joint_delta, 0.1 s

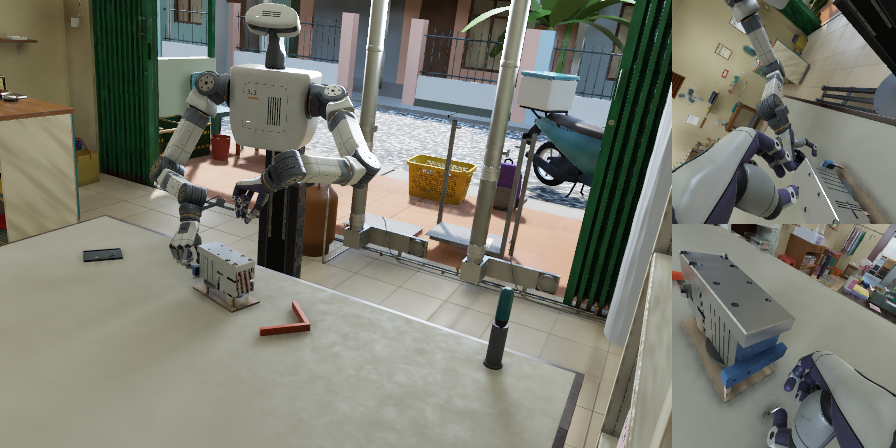R joints 25 19 -48 92 12 -60 55, 555 -31 36, 0 27 -96, 100 0 0, 13, tips 18 28 106, 18 67 108, 6 44 74, -10 40 66, -21 39 59. L joints 59 32 -49 70 106 -90 -100, 580 130 234, 15 -32 -94, 58 80 -18, 16, tips 15 -31 124, 24 -62 126, 6 -63 125, -10 -40 66, -21 -39 59. Torso joints 756. Base. Camera 2001 729 778, -92 -22 -34, -26 96 9

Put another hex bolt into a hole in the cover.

R494496498476494525498501t500500500m500500500r500500500l500500500 L500500500500500500500501t500500500i500500500m500500500r500500500l501500500 B500500500
